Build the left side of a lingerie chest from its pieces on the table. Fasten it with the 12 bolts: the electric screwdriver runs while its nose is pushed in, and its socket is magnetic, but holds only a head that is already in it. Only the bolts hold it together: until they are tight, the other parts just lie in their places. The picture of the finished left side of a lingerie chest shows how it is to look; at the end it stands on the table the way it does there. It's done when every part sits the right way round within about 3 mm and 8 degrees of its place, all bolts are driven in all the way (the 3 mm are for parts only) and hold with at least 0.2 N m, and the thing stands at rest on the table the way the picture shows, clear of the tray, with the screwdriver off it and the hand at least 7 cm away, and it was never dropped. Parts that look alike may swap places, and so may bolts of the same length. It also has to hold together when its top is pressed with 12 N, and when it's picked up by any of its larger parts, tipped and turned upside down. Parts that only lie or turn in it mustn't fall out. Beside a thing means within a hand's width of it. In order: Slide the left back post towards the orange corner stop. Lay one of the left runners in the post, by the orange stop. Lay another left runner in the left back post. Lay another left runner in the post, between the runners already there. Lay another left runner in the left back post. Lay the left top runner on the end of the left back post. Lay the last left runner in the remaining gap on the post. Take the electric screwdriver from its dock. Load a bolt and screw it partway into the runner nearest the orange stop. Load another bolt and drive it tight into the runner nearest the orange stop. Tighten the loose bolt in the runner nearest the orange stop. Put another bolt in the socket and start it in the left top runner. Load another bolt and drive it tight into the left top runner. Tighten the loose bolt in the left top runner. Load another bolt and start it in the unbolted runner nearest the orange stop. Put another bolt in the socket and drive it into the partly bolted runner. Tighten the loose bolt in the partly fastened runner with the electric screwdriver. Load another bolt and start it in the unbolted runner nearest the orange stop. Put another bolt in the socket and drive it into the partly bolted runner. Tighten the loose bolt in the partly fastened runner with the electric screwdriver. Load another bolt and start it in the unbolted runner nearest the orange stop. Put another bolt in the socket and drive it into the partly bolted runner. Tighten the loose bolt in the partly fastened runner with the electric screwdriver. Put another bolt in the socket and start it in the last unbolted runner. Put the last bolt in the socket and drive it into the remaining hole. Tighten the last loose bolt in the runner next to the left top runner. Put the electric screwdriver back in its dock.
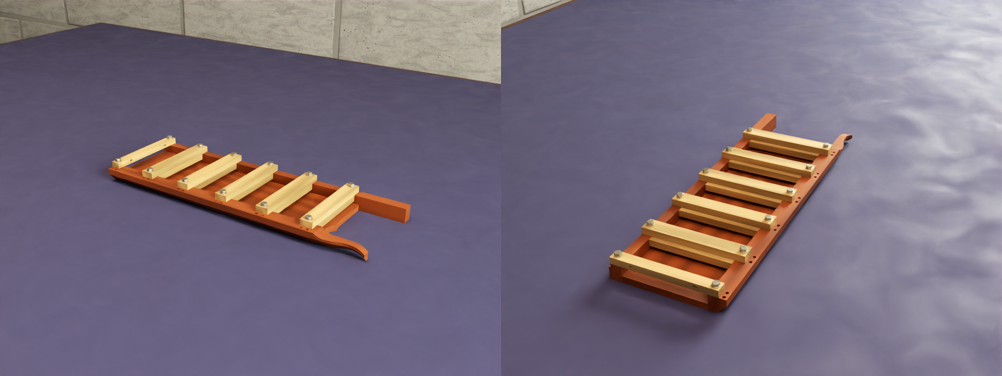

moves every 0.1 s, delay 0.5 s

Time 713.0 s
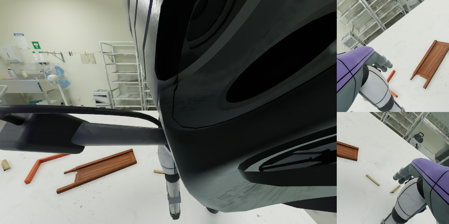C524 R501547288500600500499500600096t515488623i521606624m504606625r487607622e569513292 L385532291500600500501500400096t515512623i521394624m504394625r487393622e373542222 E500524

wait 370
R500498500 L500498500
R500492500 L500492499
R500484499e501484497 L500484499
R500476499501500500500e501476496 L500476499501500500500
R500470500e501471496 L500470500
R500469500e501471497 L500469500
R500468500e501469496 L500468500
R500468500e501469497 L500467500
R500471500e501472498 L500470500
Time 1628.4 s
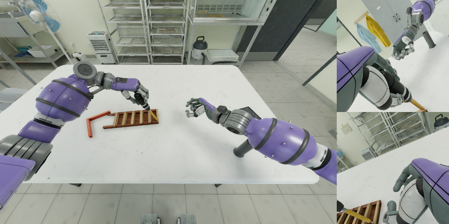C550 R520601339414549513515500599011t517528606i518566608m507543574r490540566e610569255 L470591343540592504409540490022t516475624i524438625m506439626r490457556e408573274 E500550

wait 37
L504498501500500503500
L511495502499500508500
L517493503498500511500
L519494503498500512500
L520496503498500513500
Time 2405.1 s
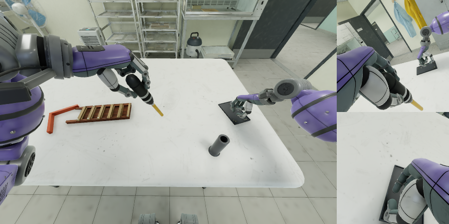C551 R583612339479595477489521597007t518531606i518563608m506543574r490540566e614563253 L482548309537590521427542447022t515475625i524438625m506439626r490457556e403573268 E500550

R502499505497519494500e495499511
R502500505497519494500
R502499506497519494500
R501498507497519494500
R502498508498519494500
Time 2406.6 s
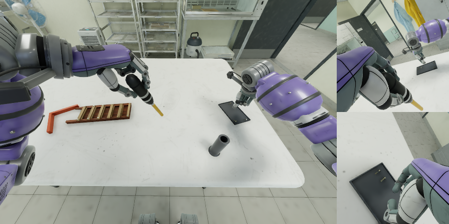C551 R590604346485597482580522556007t518531606i518563608m506543574r490540566e603560268 L484543308537590521426542447022t515475625i524438625m506439626r490457556e405567268 E500550

R503502508502519494500
R503502507502519494500
R503502507502519494500
R503503507502519495500
R502504507503518495500
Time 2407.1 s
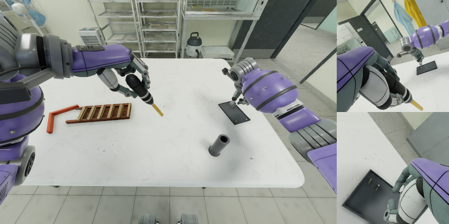C551 R592605350491599487597512523007t518531606i518563608m506543574r490540566e593560278 L484543308537590521426542447022t515475625i524438625m506439626r490457556e405567268 E500550

R501504507504518495500
R502504506504517495500
R501505504503515496500
R500505502503513496500
R499508500502509497500
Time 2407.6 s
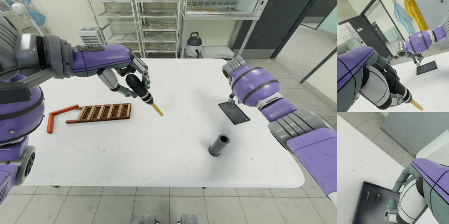C551 R594606354497600493599502489007t518531606i518563608m506543574r490540566e582559286 L484543308537590521426542447022t515475625i524438625m506439626r490457556e405567268 E500550

R500509500502506498500
hold
R500502500
hold
hold
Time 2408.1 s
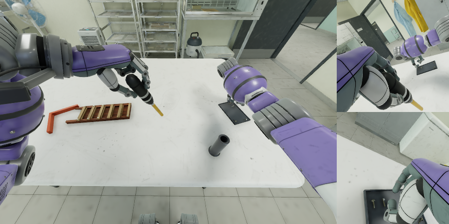C551 R595609356503600498593497464007t518531606i518563608m506543574r490540566e573556291 L484543308537590521426542447022t515475625i524438625m506439626r490457556e405567268 E500550

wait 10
Lm499512494
hold
hold
Lm500511495
hold
hold
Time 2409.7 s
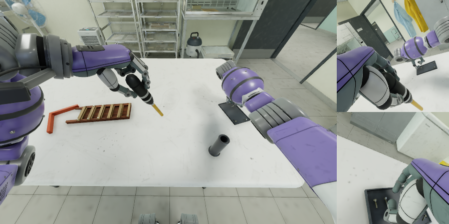C551 R595611356504600499592496462007t518531606i518563608m506543574r490540566e573556291 L484543308537590521426543447022t515475625i524438625m506439626r490457556e405567268 E500550

hold
hold
hold
hold
hold
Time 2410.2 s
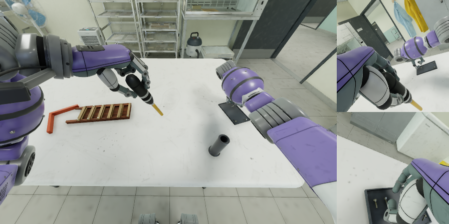C551 R595611356504600499592496462007t518531606i518563608m506543574r490540566e573556291 L484543308537590521426543447022t516475625i524438625m506439625r490457556e405567268 E500550

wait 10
R500501500 L501499501
R500504500 L509495507
R499508501 L518491513
R499510501499500501500 L526487520
R499509501 L530486522
R500507500 L528486521t501477493
R499507500 L525486519
R499506500 L520489516
R499504500 L516492511
R500503500 L509496506
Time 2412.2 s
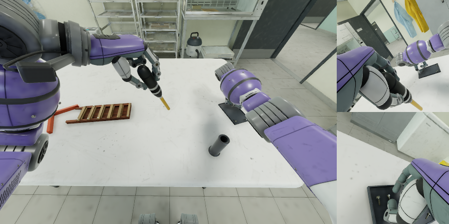C551 R594614356503600498592497462007t518531606i518563608m506543574r490540566e570556292 L494539315537591520426542447022t516475625i524438625m506439625r490457556e413563279 E500550

R500503500
R500503500
Rt500499501i499501501 L500500500
hold
hold
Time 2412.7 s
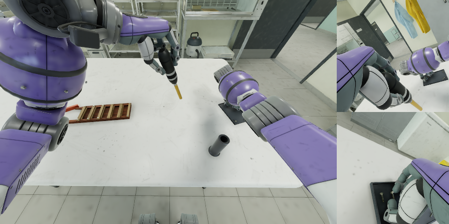C551 R594617356503600498593497462007t518531606i518562607m506543574r490540566e568556292 L503534322537591520426542447022t515475625i524438625m506439625r490457556e422559287 E500550

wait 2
Rt500498502i499502501
Rt501498502
hold
Rt501501501i500498501
Rt500504501i500496501
hold
Ri500495500
Rt500502500i500495500
hold
Rt500501500i500496500 Lt500477493
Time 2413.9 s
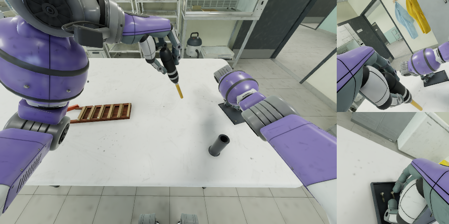C551 R594617356503600499593497462006t517532606i518562608m506543574r490540566e568556293 L504534323537590521426543447022t515475625i524438625m506439625r490457556e423559287 E500550

Rt500502501i500496501
hold
Rt500503500i500497500 Lt501477493
Rt500504500i500498500
R500501499t500501500i500500501
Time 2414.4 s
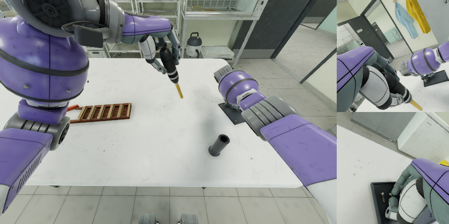C551 R594617356503600499592497462000t517536606i519555607m506543574r490540566e568556292 L504534323537590521426543447022t515475625i524438625m506439625r490457556e423559287 E500550

R500499499t501501499i501498499m500500499
R500496499t501503497i501495497m500500497r500500497
R500494500t501504497 Lt502477493
R500491500t501505497i501495497m500500497r500500497
R500490500m500500497r500500497
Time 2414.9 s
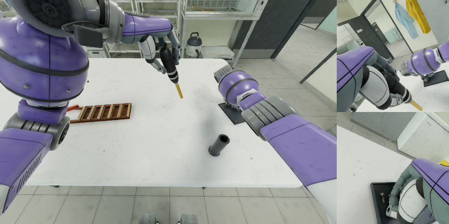C551 R594616356503600499592497462000t517539607i519553608m507543574r490540566e568556292 L504534323537590521426543447022t514475625i524438625m506439626r490457556e423559287 E500550

R500493499m500500497r500500497
Rt500505498m500500497
R500500500m500500497r500500497
Rm500500497
Rm500500497r500501497
